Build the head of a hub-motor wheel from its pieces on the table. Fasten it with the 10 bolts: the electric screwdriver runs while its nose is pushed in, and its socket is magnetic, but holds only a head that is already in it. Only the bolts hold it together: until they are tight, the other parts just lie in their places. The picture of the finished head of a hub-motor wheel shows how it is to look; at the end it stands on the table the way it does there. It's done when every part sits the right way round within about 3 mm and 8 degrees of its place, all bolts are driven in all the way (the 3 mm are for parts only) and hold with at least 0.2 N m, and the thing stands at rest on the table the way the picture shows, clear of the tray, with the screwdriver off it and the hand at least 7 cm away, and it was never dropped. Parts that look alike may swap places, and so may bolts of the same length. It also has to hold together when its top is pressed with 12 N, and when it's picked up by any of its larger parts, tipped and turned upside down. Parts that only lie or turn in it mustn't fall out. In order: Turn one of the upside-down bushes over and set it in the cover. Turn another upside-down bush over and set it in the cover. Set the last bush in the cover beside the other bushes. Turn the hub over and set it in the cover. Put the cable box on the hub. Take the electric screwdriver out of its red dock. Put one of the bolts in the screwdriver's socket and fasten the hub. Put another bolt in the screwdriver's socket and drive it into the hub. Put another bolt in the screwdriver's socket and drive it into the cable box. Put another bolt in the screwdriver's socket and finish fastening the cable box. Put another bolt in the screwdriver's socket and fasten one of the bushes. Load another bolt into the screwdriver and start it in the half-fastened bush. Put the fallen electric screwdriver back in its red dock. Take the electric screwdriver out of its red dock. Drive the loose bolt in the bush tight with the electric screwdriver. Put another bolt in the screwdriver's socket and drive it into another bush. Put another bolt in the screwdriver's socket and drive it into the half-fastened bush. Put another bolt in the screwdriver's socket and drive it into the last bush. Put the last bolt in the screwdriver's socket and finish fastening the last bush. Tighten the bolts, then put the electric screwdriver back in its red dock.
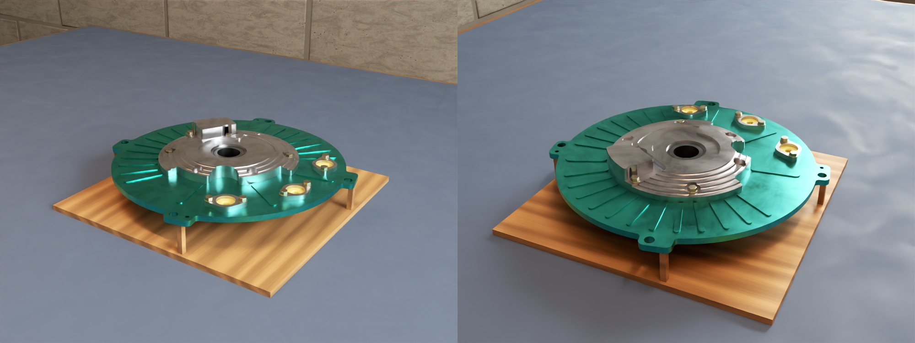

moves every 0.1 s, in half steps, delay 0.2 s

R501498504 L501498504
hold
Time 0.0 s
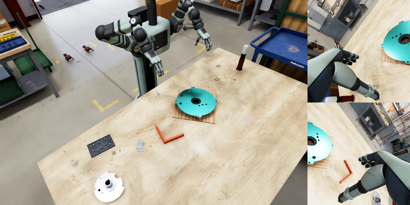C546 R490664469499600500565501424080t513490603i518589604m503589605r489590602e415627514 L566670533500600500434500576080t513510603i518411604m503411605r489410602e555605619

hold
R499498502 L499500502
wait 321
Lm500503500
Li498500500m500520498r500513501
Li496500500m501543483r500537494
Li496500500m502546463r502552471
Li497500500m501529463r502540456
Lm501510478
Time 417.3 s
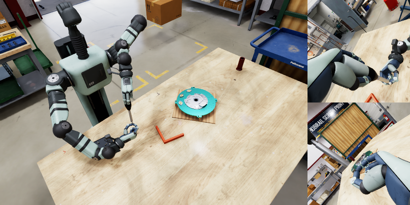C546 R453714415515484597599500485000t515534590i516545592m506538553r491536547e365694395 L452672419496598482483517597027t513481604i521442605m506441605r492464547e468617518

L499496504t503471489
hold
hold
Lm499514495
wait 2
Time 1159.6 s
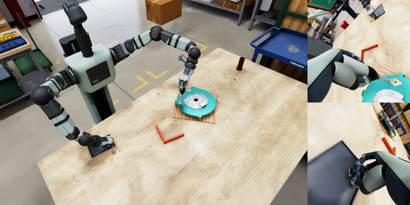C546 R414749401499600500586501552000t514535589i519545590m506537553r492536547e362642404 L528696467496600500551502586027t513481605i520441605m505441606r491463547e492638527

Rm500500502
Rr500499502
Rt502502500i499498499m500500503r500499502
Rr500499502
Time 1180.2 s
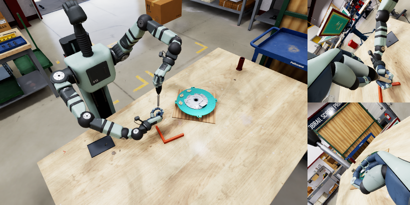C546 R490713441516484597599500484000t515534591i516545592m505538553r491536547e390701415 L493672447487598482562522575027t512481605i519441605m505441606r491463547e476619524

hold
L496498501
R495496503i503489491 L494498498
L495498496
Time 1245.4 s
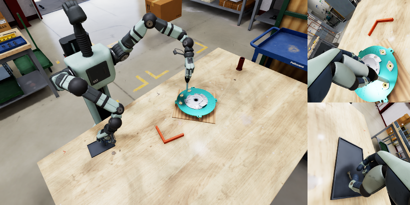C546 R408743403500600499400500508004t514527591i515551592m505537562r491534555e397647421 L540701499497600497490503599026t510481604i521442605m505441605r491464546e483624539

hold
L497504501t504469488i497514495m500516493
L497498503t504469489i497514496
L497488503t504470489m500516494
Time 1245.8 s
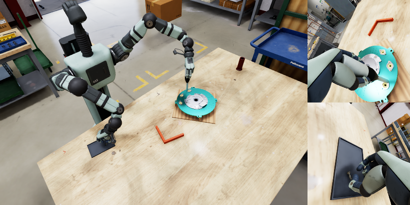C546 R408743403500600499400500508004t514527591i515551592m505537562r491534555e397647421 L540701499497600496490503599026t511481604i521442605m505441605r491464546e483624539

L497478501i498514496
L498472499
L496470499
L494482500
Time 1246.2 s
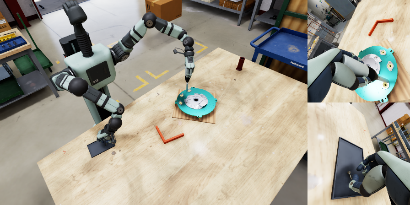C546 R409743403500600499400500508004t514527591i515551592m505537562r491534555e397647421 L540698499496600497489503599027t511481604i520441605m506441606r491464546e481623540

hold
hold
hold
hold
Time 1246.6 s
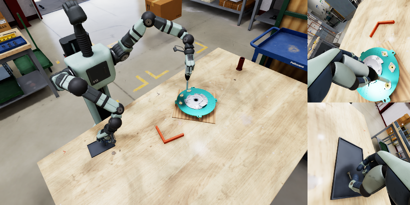C546 R408742403500600499400500508004t514527591i515551592m505537562r491534555e396647421 L540695499497600497490503599027t511481604i520441605m506441606r491464546e481622541

L496494501t504471490
hold
hold
hold
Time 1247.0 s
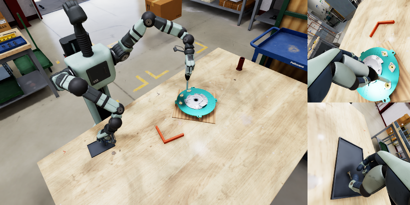C546 R408743403500600499400500508004t514527591i515551592m505537562r491534555e396647421 L540695499496600497489503599027t512481605i520441605m506441606r491464546e481622541

hold
Lt504470489
hold
hold
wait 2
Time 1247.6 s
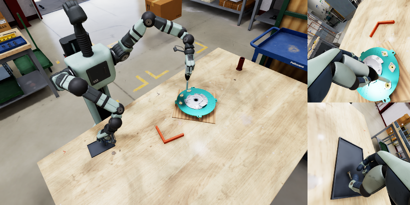C546 R408743403500600499400500508004t514527591i515551592m505537562r491534555e396647421 L540695499497600497490503599027t513481605i520441605m506441606r491464546e481622541

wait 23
L496500499
L496504499
L498508499
L497508501
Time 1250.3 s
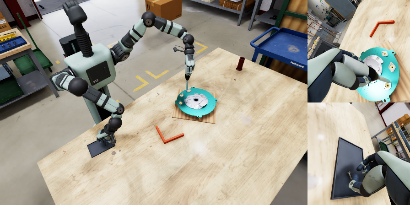C546 R408743403500600499400500508004t514527591i515551592m505537562r491534555e396647421 L540696499497600497490503599027t513481605i520441605m506441606r491464546e481622540

L497506501
hold
hold
hold
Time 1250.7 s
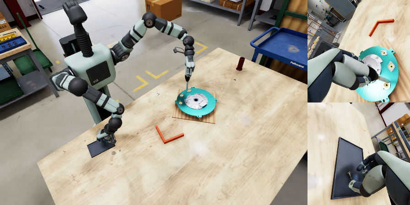C546 R409743403500600499400500508004t514527591i515551592m505537562r491534555e396647421 L540698499496600497489503599027t513481605i520441605m506441606r491464546e482623540

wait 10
Lt504470489
hold
hold
Lm499515494
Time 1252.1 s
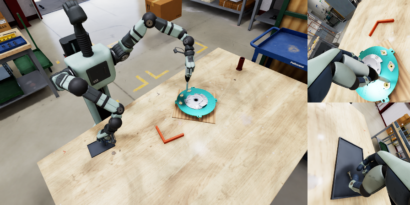C546 R409743403500600499400500508004t514527591i515551592m505537562r491534555e396647421 L540698499497600497490503599027t513481605i520441605m506441606r491464546e482623540

Lt502470489
hold
hold
hold
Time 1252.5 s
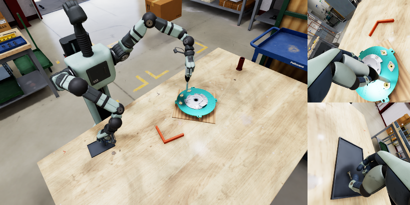C546 R409743403500600499400500508004t514527591i515551592m505537562r491534555e396647421 L540698499497600497490503599027t514481605i520441605m505442606r491464546e482623540

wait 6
Lt501470489
hold
hold
Li498514496
hold
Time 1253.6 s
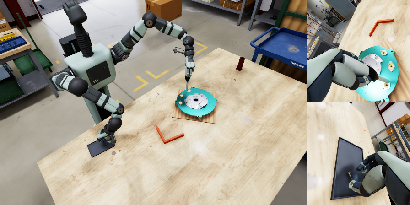C546 R409743403500600499400500508004t514527591i515551592m505537562r491534555e396647421 L540698499496600497490503599027t513481605i520441605m505442606r491464546e482623540

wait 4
L496498501
hold
L494500498
hold
L496498501
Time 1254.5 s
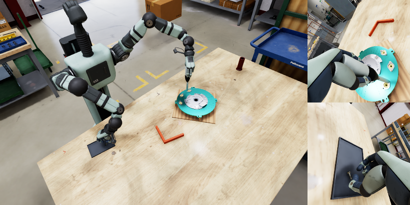C546 R409743403500600499400500508004t514527591i515551592m505537562r491534555e396647421 L540699499497600497489503599027t513481605i520441605m505442606r491464546e482623540

hold
hold
hold
hold
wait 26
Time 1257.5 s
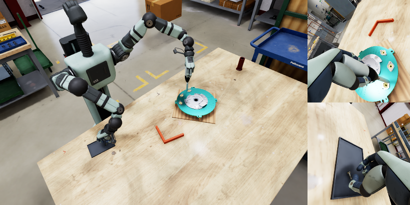C546 R409743403500600499400500508004t514527591i515551592m505537562r491534555e396647421 L540699499497600497490503599027t512481605i520441605m505442606r491464546e482623540

hold
hold
hold
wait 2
L496498501t503469488i498515495m500516493
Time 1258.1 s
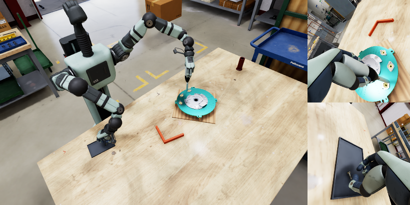C546 R409743403500600499400500508004t514527591i515551592m505537562r491534555e396647421 L540699499497600497490503599027t512481605i520441605m505442606r491464546e482623540

L496504501t503468488
L496506501
L496508501
L497510501
hold
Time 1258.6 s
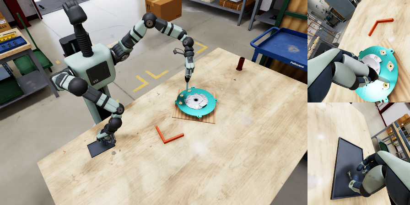C546 R408742403500600499400500508004t514527591i515551592m505537562r491534555e396647421 L540700499497600497490503599027t512481605i520441605m505442606r491464546e482623539

hold
Lt497468488
L493506502t489469488i499517495m500513495
L493508502t485469488
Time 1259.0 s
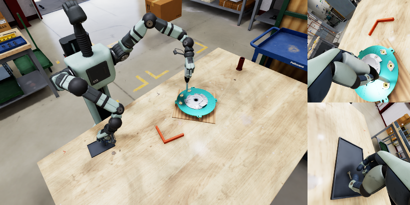C546 R408743403500600499400500508004t514527591i515551592m505537562r491534555e397647421 L540700499497600496489503599025t523480605i519440605m505444605r491464546e482624539

Lt484469487
Lt493468487
Lt500469488i499516495m501516493
L497508501t505469488
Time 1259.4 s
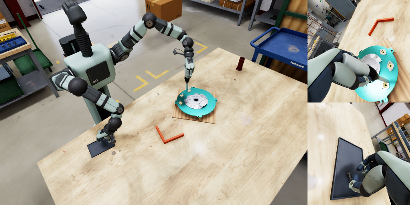C546 R408742403500600499400500508004t514527591i515551592m505537562r491534555e397647421 L540701499497600497489503599027t511481605i519440605m504442606r491464546e482624539

hold
Lt506469488
Lt507468488m498517493
hold
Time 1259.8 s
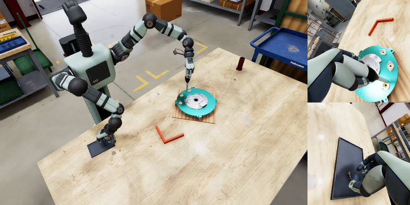C546 R408743403500600499400500508004t514527591i515551592m505537562r491534555e397647421 L540701499497600496490503599026t507481604i520442605m507441606r491464547e483624539

Lt507468488
L495504503t507469489i498514496
L495500503
L497492501t507470489
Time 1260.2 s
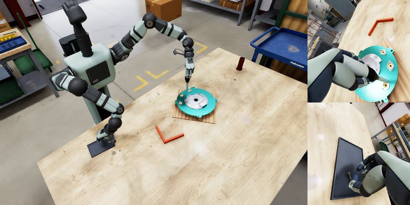C546 R408743403500600499400500508004t514527591i515551592m505537562r491534555e397647421 L540701499497600496490503599026t508481604i520442605m505441605r491464547e483624539

L497480501t507470489m500516494
L496474501
L496468501
L494478500
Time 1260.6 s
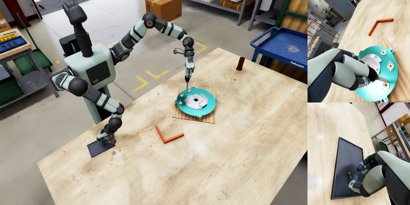C546 R409743403500600499400500508004t514527591i515551592m505537562r491534555e397647421 L540699499496600497489503599027t510481604i521441605m506441606r491464546e482623540

Lt505470489
L498496499
Lt505470489m498515494
hold
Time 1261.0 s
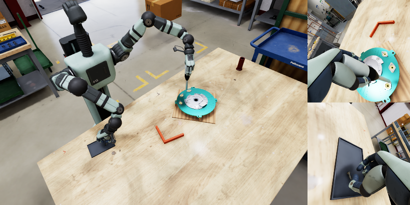C546 R408742403500600499400500508004t514527591i515551592m505537562r491534555e396647421 L540695499497600497490503599027t512481605i521441605m506442606r491464546e481622540

Lt505470489
hold
hold
hold
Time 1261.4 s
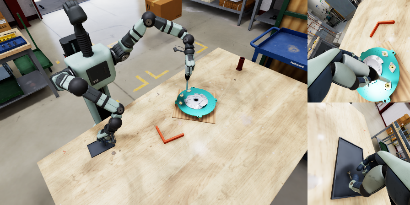C546 R409743403500600499400500508004t514527591i515551592m505537562r491534555e396647421 L540695499496600497489503599027t513481605i521441605m505442606r491464546e481622540

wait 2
Lt503470489
hold
R496504501500502500500
R496512501500504500500
R497518501500504500500
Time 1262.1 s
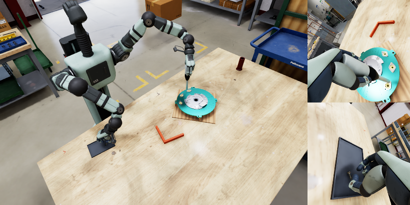C546 R408743403500600499400500508004t514527591i515551592m505537562r491534555e397647421 L540695499497600497490503599027t513481605i520441605m505442606r491464546e481622540

R497522501500506500500
R497520501
R497516501
R497510501 Li497515495
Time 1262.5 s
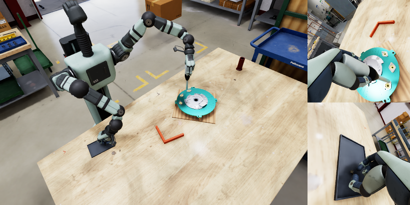C546 R408746403500600499401500511004t514527591i515551592m505537562r491534555e397650420 L540695499497600497490503599027t513481605i520441605m505442606r491464546e481622540

R500506500
Lt502470489
hold
hold
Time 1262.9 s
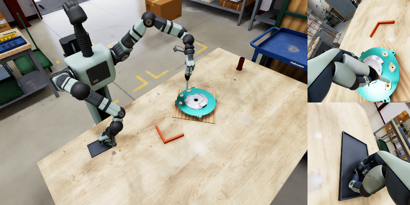C546 R409749403500600499401500512004t514527591i515551592m505537562r491534555e398652420 L540695499497600497490503599027t514481605i519441605m504442605r491464546e481622540

Ri500501500
Rt500501500i500499500
Rt500502500
Rt500504499i500497499m500500499r500500499
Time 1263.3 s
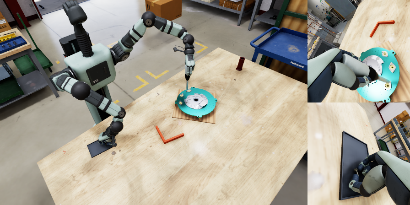C546 R409749403500600499401500512004t514527591i515551591m505537562r491534555e398652420 L540695499497600497490503599027t513481605i519441605m504442606r491464546e481622540

Rt501506498i501495498m500500497r500500497
Rt501506497i501495497
R496500501t501505498i501496498m500500497
Rt500503499m500500497r500500498 Lt502470489
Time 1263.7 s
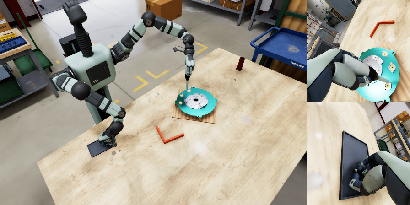C546 R409749403500600499401500512000t515531590i515549591m505537561r491534554e398652420 L540695499496600497489503599027t513481605i519441605m504442606r491464546e481622540

Rt500502499i500498500r500500498
R497500501t500501500i500499501m500500497r500500498
Rr500501498
R497502501t500500501 Lm501514494
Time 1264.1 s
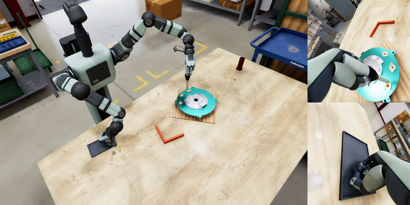C546 R409749403500600499401500512000t515534589i516547590m505537557r491534551e398652420 L540695499497600497490503599027t512481605i519441605m504442606r491464546e481622541

Ri500500501m500500501r500501500
Rr500500501
Ri500500501
R498500499t499499501i499501501m500500504r500499504
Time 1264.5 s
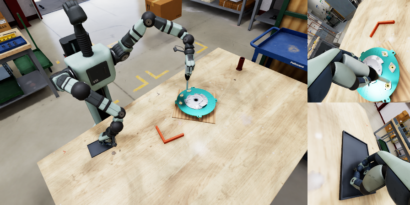C546 R409749403500600499401500512000t515533589i516546590m506537555r491535549e398652420 L540695499497600497490503599027t512481605i519441605m506442606r491464546e481622540

Rt500501500i500499500m500500505r500499505
Rt500503499i500497499m500500503r500500502
Rm500500499r500500499
Rm500500497
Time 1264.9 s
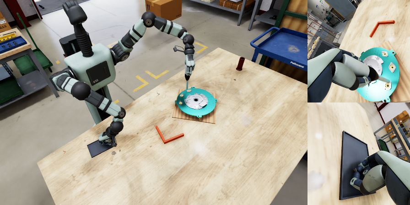C546 R409749403500600499401500512000t515533590i516547591m506537559r491534553e398652420 L540695499496600497490503599027t512481605i519441605m506442606r491464546e481622540

Rt501504498i501496498r500500498
Rm500500497r500500498
Rt501505498i501495498r500500498
Ri501495497m500500498r500500498
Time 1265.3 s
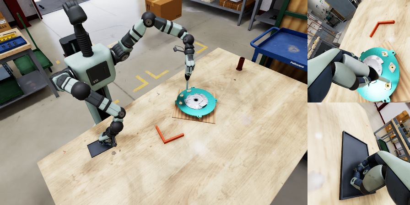C546 R409749403500600499401500512000t515534590i516546591m506537558r491534552e398652420 L540695499497600497490503599027t512481605i519441605m506442606r491464546e481622540

R496502501t500506497i501494497r500501498
Ri501493497 Lt503470489
Rt501507496i501493496m500501499
Rt501505497i501495497
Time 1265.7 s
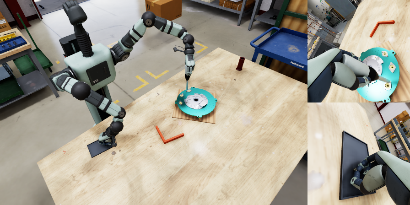C546 R409749403500600499401500512000t515535589i516546591m506537555r491534550e398652420 L540695499497600497490503599027t512481605i519441605m506442606r491464546e481622540

Rt500502499i500498499m500500501
Rr500500501
Rm500499502r500500502
Rm500500502
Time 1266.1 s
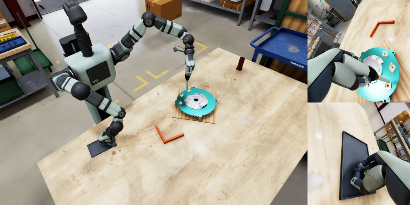C546 R409749403500600499401500512000t515534589i516545591m506537555r491535549e398652420 L540695499497600497490503599027t512481605i519441605m506442606r491464546e481622540

hold
hold
Rr500499501
Lt504470489
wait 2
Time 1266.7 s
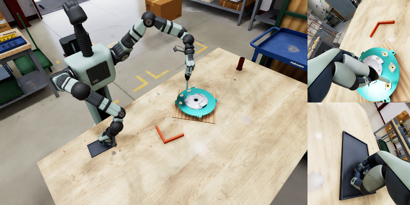C546 R409749403500600499401500512000t515534589i516545591m506537557r491534552e398652420 L540695499497600497490503599027t512481605i519441605m506442606r491464546e481622540

Rt501502500 Lt503470489
hold
hold
Rt501503499i501497499 Li499514495
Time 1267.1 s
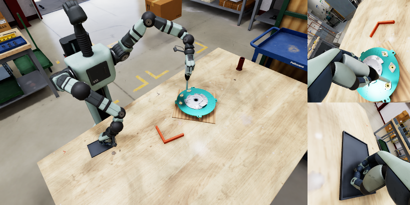C546 R409749403500600499401500512000t515534590i516545591m506537557r491534552e398652420 L540695499497600497490503599027t513481605i519441605m506442606r491464546e481622540

Rt501504498i501496498
Rt501505498r500501499
Ri501495498m500500499 Li498514496
Rt501506497i501494497r500501498
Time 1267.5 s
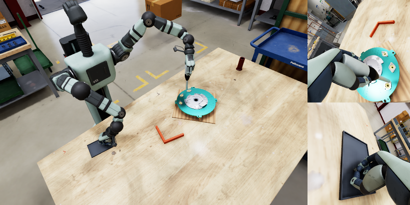C546 R409749403500600499401500512000t515534590i516545591m506537558r491534552e398652420 L540695499497600497490503599027t513481605i520441605m506442606r491464546e481622540

R496500501m500500498
R496494501t501507497i501493496 L494492498
R497486501501500498500t500505498i500495497r500500499 L493486496500502500500
R499474502503496497500t500503499i499497498 L489478494
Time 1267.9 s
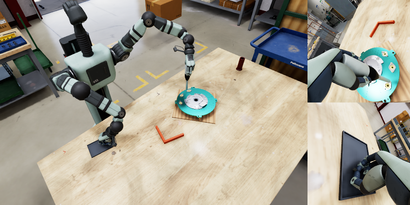C546 R409749403500600499401500512000t515535589i517545591m506537556r491535550e398652420 L540695499496600497489503599027t513481605i521441605m506442606r491464546e481622540

R501464503504492495500t500502499m500500501r500500501 L484472491500502500500
R503458505505486491500t501502499 L475466486500504500500
R505456504506482487500t501503499 L470462482497506501500
R509458505509476484500i501496498 L467464479497506501500
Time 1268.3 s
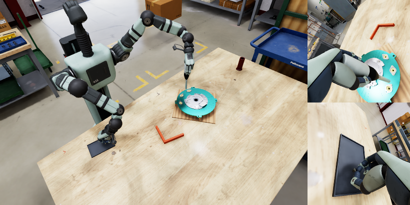C546 R410743404503600501400503507000t515534590i516545591m506537556r491535550e396648420 L538691497496600497491503600027t513481605i521441605m506442606r491464546e479620540

R511462506510474482500 L466468476499506502500
R513468506508474482500t501504498 L464472474499508502500t504470489
R512474508509474480500i501495497 L463474473499508502500
R512476508509472480500t501505498i501494497 L460474474499508502500
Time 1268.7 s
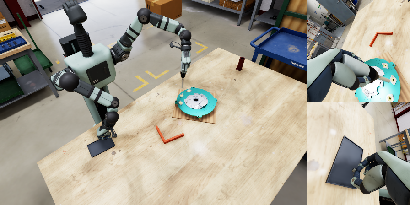C546 R413734405515598510402517487000t515534590i516545591m506537556r491535550e388636420 L530684491494600496497504600027t513481605i521441605m506442606r491464546e474616539

R511478506507472479500t501506497i501494496 L458474474497506501500
R511480506506474477500i501493496m500500499r500500499 L459474472497506501500t503470489
R511482506506474477500t501507496 L461476471500508500500
R511484506504474476500t501508496i500492495 L461480471499508502500
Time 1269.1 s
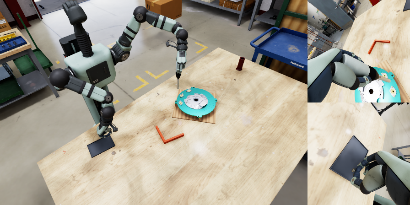C546 R416729407526595519409531471000t515535590i517545591m506537556r491535550e382631419 L523680486493600495501505600027t514481605i521441605m506442606r491464546e470613538

R512486508504476476500i500491494m500500499r500500499 L463482471497508501500
R511486510504476476500t501509495 L464482474497508501500
R510484509502476475500m500501498r500500498 L463482473499508502500
R510484508500476475500t502510494i501490493 L462480475499508502500
